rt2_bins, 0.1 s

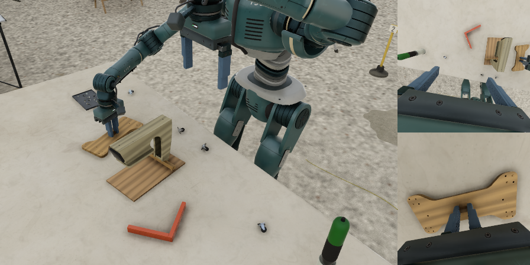R 520 -243 25, 0 0 -100, 94 34 0, 18. L 481 260 462, 0 0 -100, 0 -100 0, 110. Base. Camera 902 787 800, -49 -64 -60, -79 61 0

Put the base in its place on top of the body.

0 128 128 130 128 128 128 255 128 128 128 128 128 128 0 128 128 128
